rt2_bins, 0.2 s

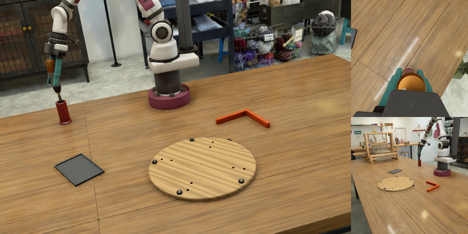R 3 -425 171, 21 -34 -92, -88 -48 -3, 32. Camera 1395 -280 634, -88 19 -45, 25 96 -10

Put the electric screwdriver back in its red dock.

0 128 128 114 128 128 128 255
